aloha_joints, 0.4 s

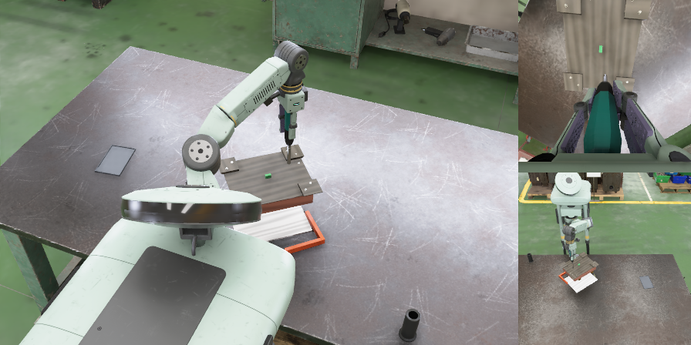R joints -39 120 84 60 65 110 -159, 802 50 343, -1 -1 -100, 73 68 -1, 27. Torso joints 616. Base. Camera -468 -399 1448, 67 29 -69, 39 -92 -1
[-0.687, 2.094, 1.468, 1.043, 1.141, 1.912, -2.776, 0.22, 0.616, 0.000, 0.000, 0.000]

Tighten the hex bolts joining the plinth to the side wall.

[-0.505, 2.074, 1.545, 0.826, 1.199, 1.921, -2.753, 0.00, 0.616, 0.000, 0.000, 0.000]
